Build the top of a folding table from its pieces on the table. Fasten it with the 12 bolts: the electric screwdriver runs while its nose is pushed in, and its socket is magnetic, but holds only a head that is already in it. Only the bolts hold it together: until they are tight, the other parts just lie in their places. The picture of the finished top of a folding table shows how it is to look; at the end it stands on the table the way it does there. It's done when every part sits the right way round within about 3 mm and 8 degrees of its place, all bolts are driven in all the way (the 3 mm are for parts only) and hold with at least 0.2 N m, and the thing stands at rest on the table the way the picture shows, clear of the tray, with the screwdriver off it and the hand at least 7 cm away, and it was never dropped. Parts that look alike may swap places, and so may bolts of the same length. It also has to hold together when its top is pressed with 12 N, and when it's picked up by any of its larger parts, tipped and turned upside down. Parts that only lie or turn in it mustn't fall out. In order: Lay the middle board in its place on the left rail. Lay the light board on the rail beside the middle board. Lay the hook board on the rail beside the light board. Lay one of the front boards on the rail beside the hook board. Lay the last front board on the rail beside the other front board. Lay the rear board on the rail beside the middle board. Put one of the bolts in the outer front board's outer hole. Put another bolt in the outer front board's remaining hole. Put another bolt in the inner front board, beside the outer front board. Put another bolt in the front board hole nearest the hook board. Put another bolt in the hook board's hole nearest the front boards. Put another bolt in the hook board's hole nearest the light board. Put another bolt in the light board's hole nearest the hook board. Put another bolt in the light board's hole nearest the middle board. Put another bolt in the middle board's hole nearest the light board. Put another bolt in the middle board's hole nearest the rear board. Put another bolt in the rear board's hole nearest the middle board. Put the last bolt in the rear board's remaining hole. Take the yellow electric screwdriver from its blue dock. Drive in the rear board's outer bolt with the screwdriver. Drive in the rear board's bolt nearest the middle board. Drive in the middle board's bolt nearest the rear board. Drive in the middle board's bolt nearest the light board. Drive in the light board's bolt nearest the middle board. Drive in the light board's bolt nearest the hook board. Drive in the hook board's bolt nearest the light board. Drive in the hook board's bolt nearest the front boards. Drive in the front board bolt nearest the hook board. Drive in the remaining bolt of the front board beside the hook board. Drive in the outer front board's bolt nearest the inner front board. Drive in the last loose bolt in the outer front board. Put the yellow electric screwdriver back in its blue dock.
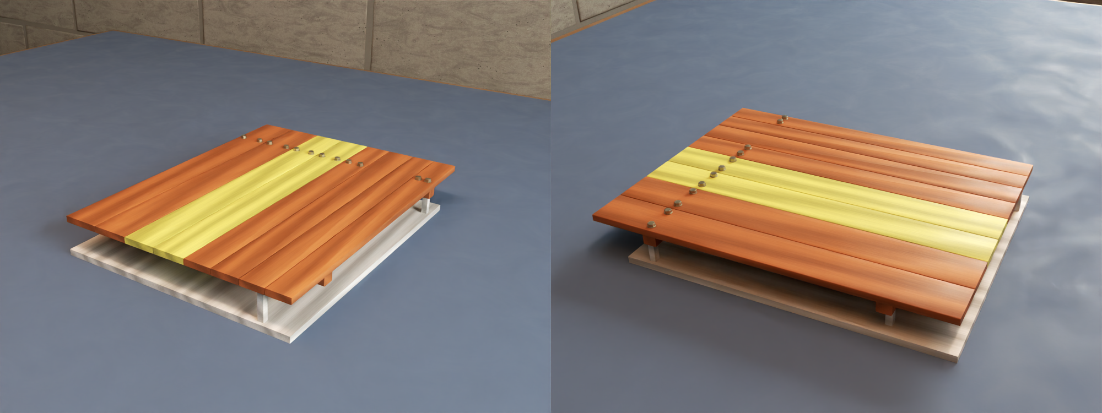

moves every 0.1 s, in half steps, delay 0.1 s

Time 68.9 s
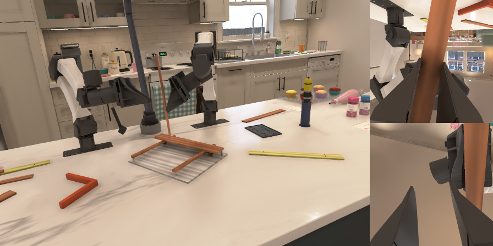C517 R464538466597481484519516597043 L478556477414551493500486401026

R456498402501532509500 L472522473496506442500
R450502406503532508500 L474518478492506440500
R444502405505532509500 L476514484490508442500
R438502409505532509500 L480508485487508443500
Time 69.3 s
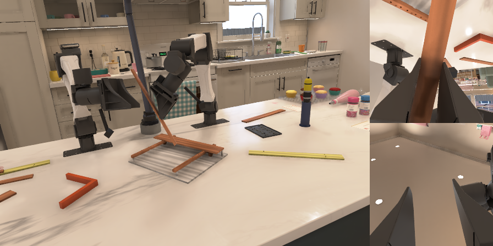C517 R455537447592487464538516591051 L473560472441580493490484402026

R433498416505532509500 L486508488485510442500
R430498423506530507500 L496512488485514442500
R437498439505524504500 L516528492489518443500
R445502451505522504500 L536542491491520444500
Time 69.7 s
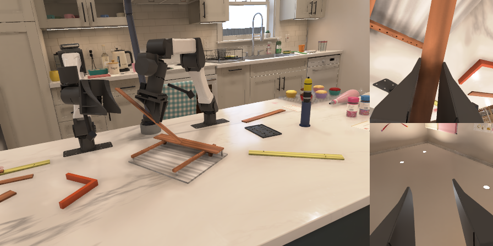C517 R442537431584493445555516582051 L471563470476596487475481405026

R460500466503516503500 L552554494495522444500
R474498478501510503500 L564558496500524444500
R486498488 L570556499503526445500
L569552501507528447500
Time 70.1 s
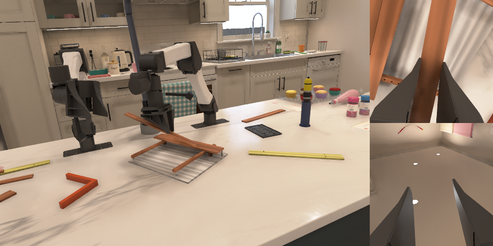C517 R435537426578495438562516577051 L483573469512598485455492411026

L559548503507526453500
L549544503508522460500
L534538501505516472500
L522530500503512482500
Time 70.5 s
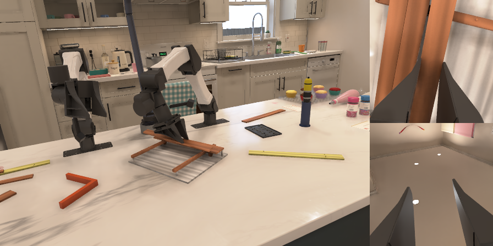C517 R434537426578495438562516577051 L494582469539591486442512419026

L513522499
L502514501
L498508499501502498500
hold
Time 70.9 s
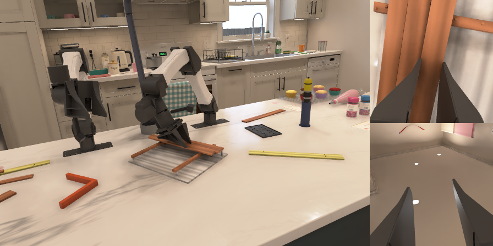C517 R434537426578495438562516577051 L496585469543589485440516422026

hold
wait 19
L503504499501500498500
L503504499502500496500
L501504498502500494500
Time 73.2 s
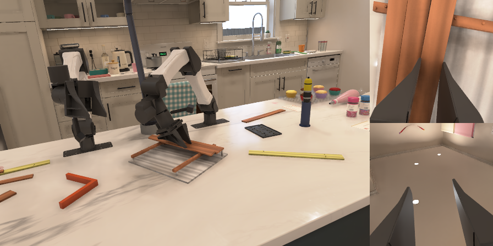C517 R434537426578495438562516577051 L496586470543589486440517422026

L503504497502500494500
L502504496502500494500
L503506499502500494500
L503506499
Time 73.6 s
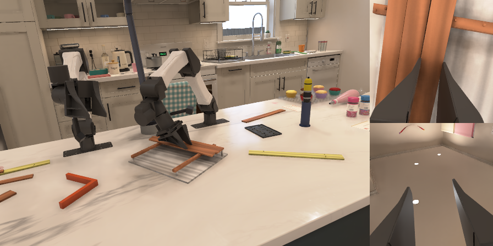C517 R434537426578495438562516577051 L496587469546588487440520422026

L503506499
L500506500502500496500
hold
hold
hold
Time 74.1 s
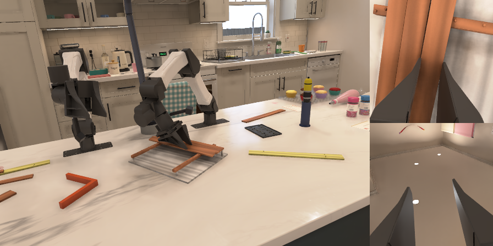C517 R434537426578495438562516577051 L496587469547588488441521422026

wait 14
L500500500
L499490502498500499500
L499490502
L499490502
L500492500
L499496497
L498502499
L497508501
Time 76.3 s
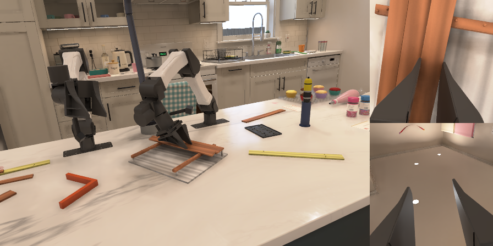C517 R434537426578495438562516577051 L496586469547587488441521422026

L497508501
L499506502501500498500
hold
hold
hold
hold
hold
L499508502
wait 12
L499508502501500498515
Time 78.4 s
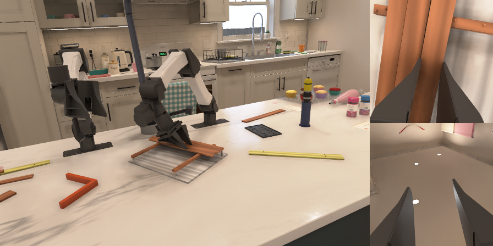C517 R434537426578495438562516577051 L496587469547587487441520422026

L499508502501500498505
hold
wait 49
L499500502
L500488500500500500500
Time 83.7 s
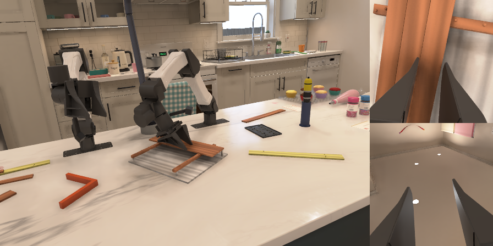C517 R434537426578495438562516577051 L496587469547587487441521422031

L503478497499498502500
L507468494495494502500
L517464490490486504500
L533464483482474506500
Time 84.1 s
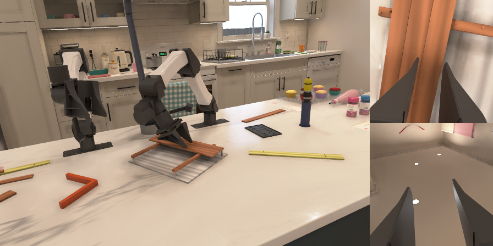C517 R434537425578495438562516577051 L497583469547587488443520420031

L545470475477464508505
L555480473472454510500
L560490475471450512500
L564496477469448511500
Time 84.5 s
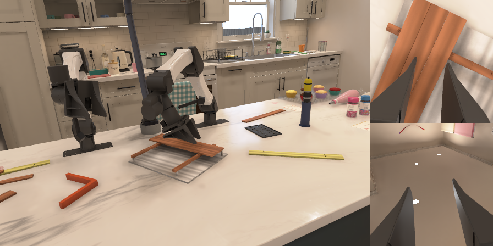C517 R434537425578495438562516577051 L506580464546588487465504406036

L564498477470448509505
L565498479469446511500
L566498482468446510500
L566500482470446509500
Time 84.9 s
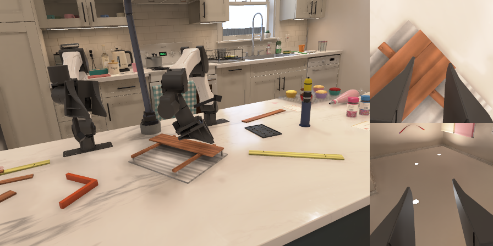C517 R434537426578495438562516577051 L519580461545588485501483401041

L565498484470448509505
L565496484468448508500
L564498486468448508500
L566496486466446508500
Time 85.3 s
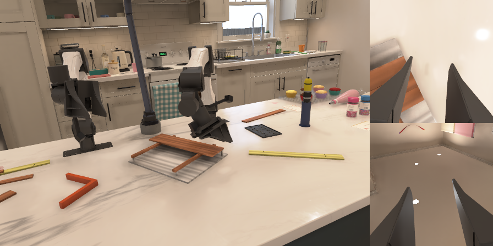C517 R434537425578495438562516577051 L532580458545588484537465414046

L567496489466446508507
L569498490468448508500
L567498491468448508500
L561500493468448508500
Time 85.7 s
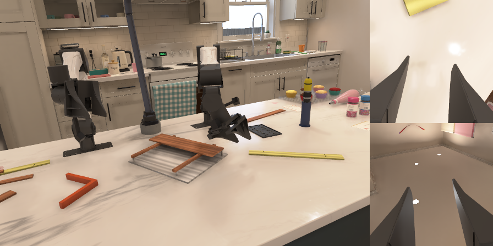C517 R434537425578495438562516577051 L546579456547587481566452443053

L557504493470448509500
L557508493469446511500
L555512493469446511500
L554516494471446512500
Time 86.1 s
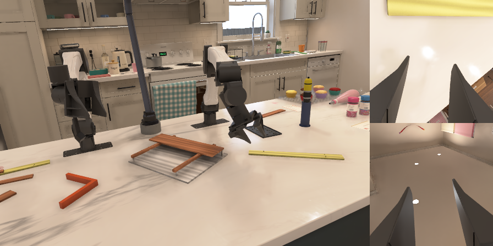C517 R434537425578495438562516577051 L557580455548586481584449482053

L552518496472448510500
L552518496472446510500
L554516494470446509500
L556514495470446509500
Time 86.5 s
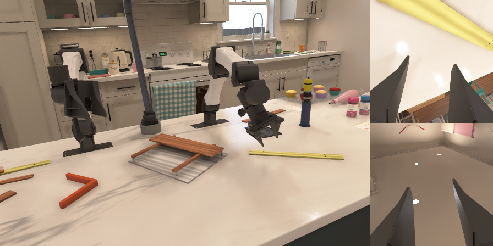C517 R434537425578495438562516577051 L568583455549585482586455523053

L557512498470448509500
L557510498470446509500
L560512497470446509500
L560516497471448507500
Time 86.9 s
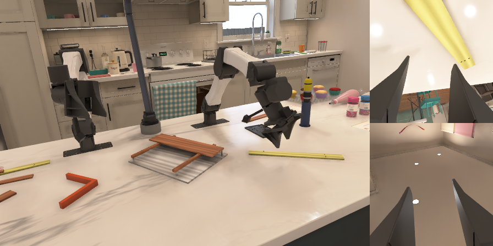C517 R434537425578495438562516577051 L579585455551585484573468561053

L561516499469446507500
L563510500469446507500
L563510500471448507500
L558518502475456507500
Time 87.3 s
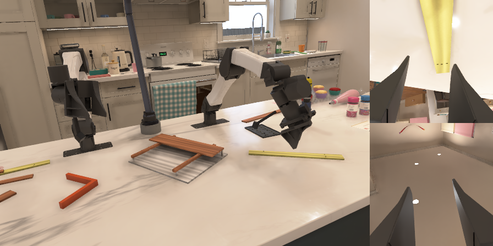C517 R434537425578495438562516577051 L592587455553584485545487588053

L546526504481464505500
L532530502486476503500
L516534502490486502500
L506532502
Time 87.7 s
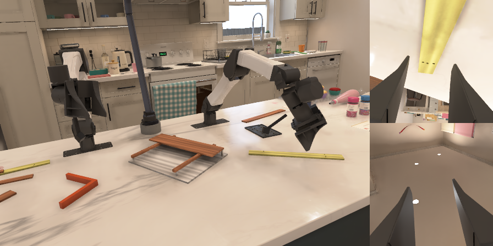C517 R434537425578495438562516577051 L600591456554583486525500597053

L500524504499496502500
hold
hold
L500506500500500500500
hold
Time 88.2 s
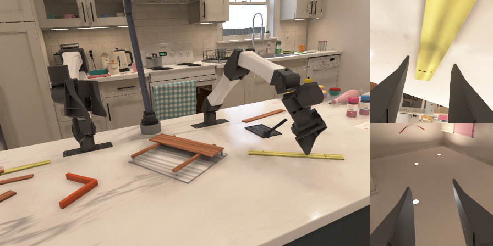C517 R434537425578495438562516577051 L600594456554583487523500597053

hold
L504504502
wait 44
L500504500
L498510499
L502516501
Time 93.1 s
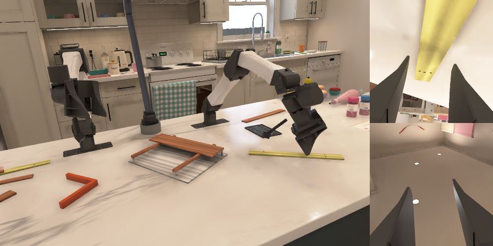C517 R434537425578495438562516577051 L599594456554583486524501597053

L506518502
L508518501501498498500
L503520499501498498500
L504518502500498500500
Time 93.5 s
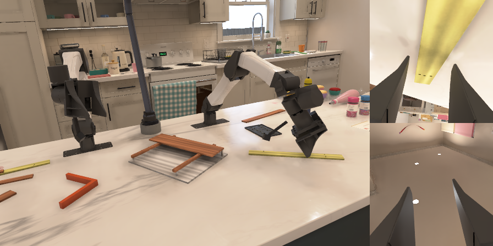C517 R434537425578495438562516577051 L600596456554583486523501597053

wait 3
L500510500
hold
L504508502500498500473
L502508501
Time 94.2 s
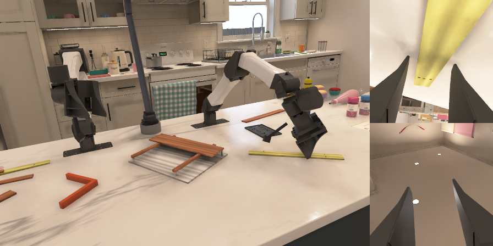C517 R434537425578495438562516577051 L600598456554583486523501597053

hold
hold
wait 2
L499510502502500501490
hold
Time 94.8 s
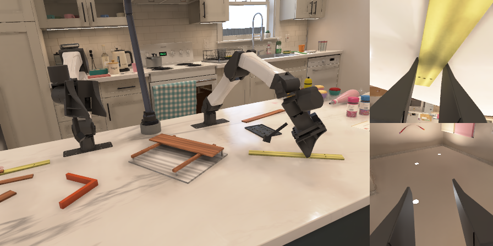C517 R434537425578495438562516577051 L600597455555583486523501597031

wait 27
R504500502500498500500 L501502503
R515496506498494499500 L500486500500500500500
R529494514498490499500 L497472497498500499500
R549492529498484499500 L497458497496500500500
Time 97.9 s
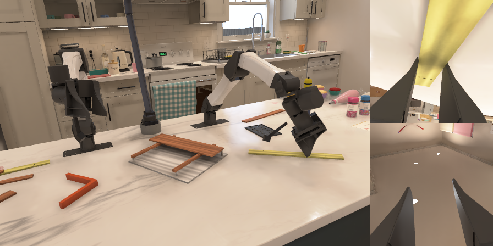C517 R436537426579495439561516578051 L600596455554583486523501597031

R562490543498476499500 L487446495494500504500
R572488556498472499500 L470436490490498509500
R576488566498468499500 L449438487485496515500
R579488576498466499500 L425452488483494525500
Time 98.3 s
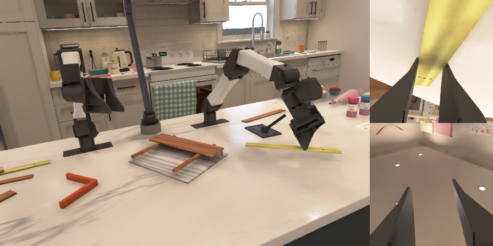C517 R449536435588494453547516587051 L596589455550585484522505597031

R577490580498466499500 L408464492482494532500
R577492586498466499500 L397470503483492536500
R572494588498466499500 L394470510486490538500
R562494591498466499500 L396466511488488538500
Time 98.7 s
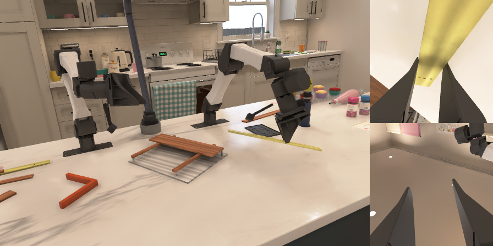C517 R464535452597494475526516595051 L578583454531592476514520597031

R551492586497466501500 L396462511490488539500
R541492578497470501500 L395462517492488540500
R531492567498476499500 L396462522494486541500
R520496550498482499500 L399460525496486540500
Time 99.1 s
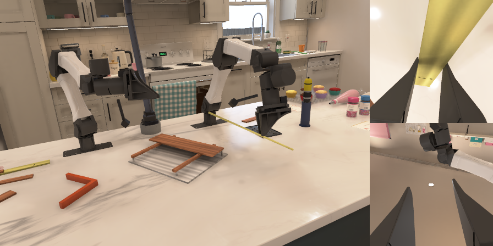C517 R474534468600493496505517598051 L558577457508596473500527596031

R510498532498488499500 L402458528500486541500
R504498517 L402458533502484542500
R501498509 L403458535504484543500
L402458537504488543500
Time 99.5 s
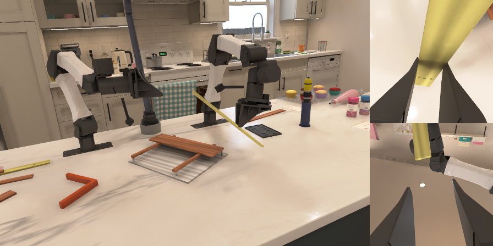C517 R476534473600493502499517599051 L538569462484595473482524595031

L403460531504494543500
L400462521502502542500
L397464509498510540500
L391470502496520542500
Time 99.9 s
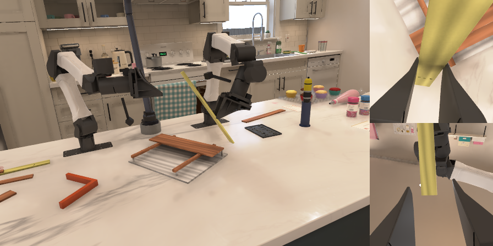C517 R476534473600493502499517599051 L519563467458587475474515595031

L389474501493524543500
L390472504493526543500
L399472508494526541500
L414472510495524539500
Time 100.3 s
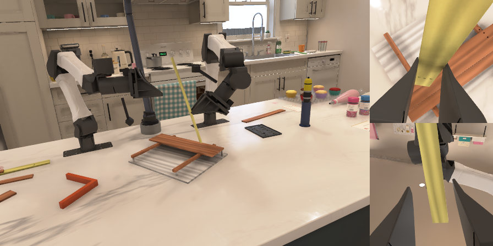C517 R476534473600493502499517599051 L497557468432571481486514598031

L432476508497518533500
L454484507499514523500
L472490506500510515500
L486494503
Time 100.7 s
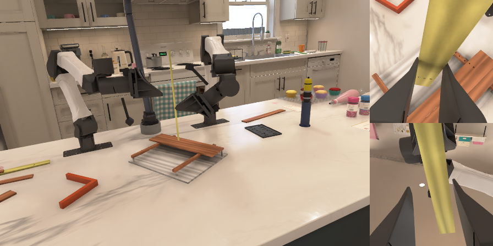C517 R476534473600493502499517599051 L486553470418556488495514599031

L494494500498502504500
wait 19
R506498502
R511498500
R521498502501500498500
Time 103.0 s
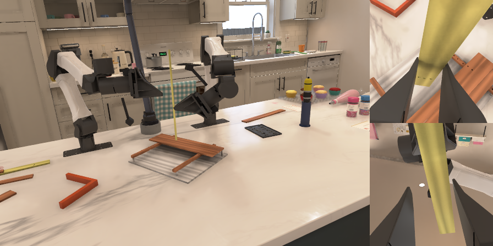C517 R476534473600493502499517599051 L485553470417555489496513599031

R528500505503500499500
R534502508
R534504506502500501500
R530502506
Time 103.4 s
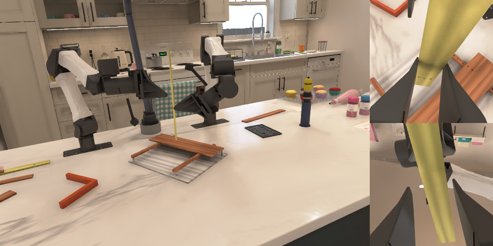C517 R481535474600493502499516599051 L485553470417555489496513599031

R522500505
R513496501501502498500
hold
R503496499
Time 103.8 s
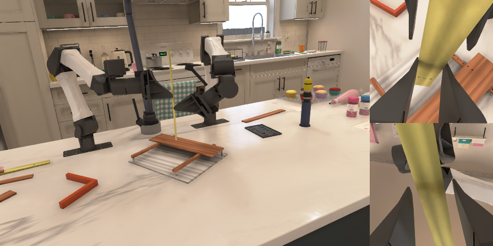C517 R485536475600494502499514599051 L485553470417555489496513599031

hold
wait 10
R503496499498500499475
hold
R504496502
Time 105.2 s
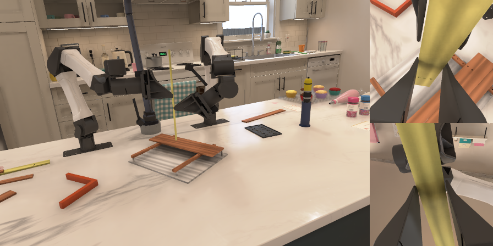C517 R485536475600494501499515599032 L485553470417555489496513599031

hold
hold
hold
R502496501500500500490
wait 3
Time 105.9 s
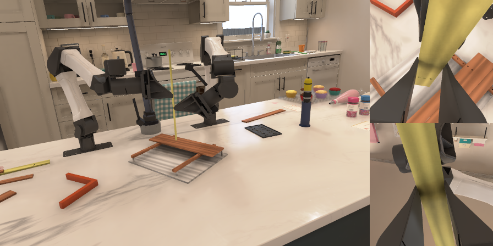C517 R485536475600494502499515599031 L485553470417555489496513599031

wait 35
L496496500499500502518
hold
hold
hold
L497496501
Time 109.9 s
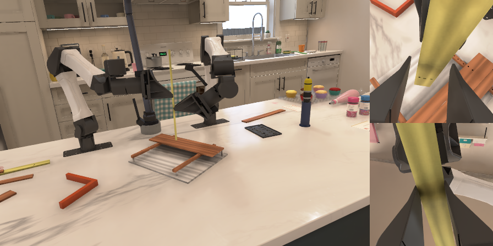C517 R485536475600494502499515599031 L485553470417555489496513599049

L506494502
L515492506
L531486504498502499500
L544482499492502499500
L549486492482502497500
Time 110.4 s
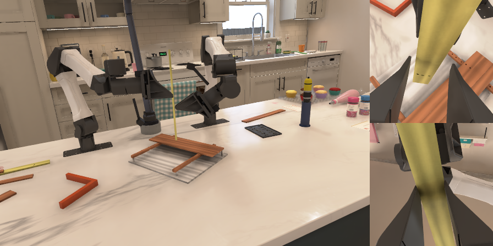C517 R485536475600494502499515599031 L488552471417555490496513599049

L548498490469504496500
R502494501499500497500 L543510485457508493500
R502492501 L536520482448510489500
R503494499 L532526481445510486500
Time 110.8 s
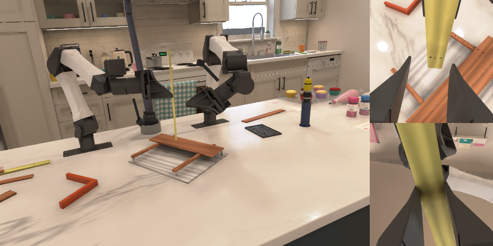C517 R485536475600494502499515599031 L497551469418554481500533594049

R506498496501500503500 L531528478443510485500
R515504491505502509500 L532526476443510485500
R526510485511504515500 L532524476442510482500
R532520474517508527500 L533524479443508481500
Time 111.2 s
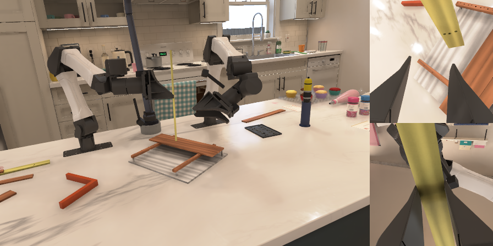C517 R487537474600497501499513599031 L503557464422552466511565575049

R535530467524512536500 L533524479444508479500
R532540466525514543500 L535524478445508477500
R526548468526514548500 L537522479445508475500
R517554475525514549500 L536520480445508475500
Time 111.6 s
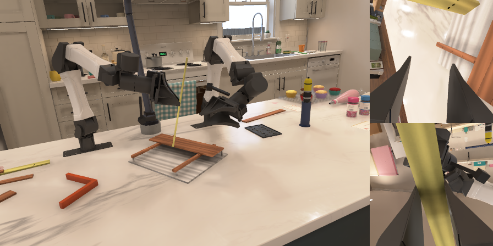C517 R493543468598521495505498600031 L510562459426547452526586545049

R507556479524514551500 L534518480446506473500
R494554484523514553500 L534514480447506471500
R485548489522514552500 L534512482447506471500
R474544494519512553500 L536510482448504470500
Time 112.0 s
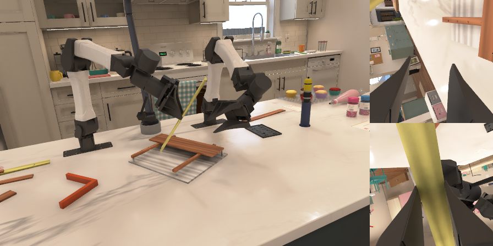C517 R494555464583555493518485597031 L517567455432540439543590510049

R468540498519512553500 L537506485450504470500
R465540505521512554500 L539502484448502468500
R469542513522514552500 L538498486449502466500
R477550523523518549500 L537496489451502467500
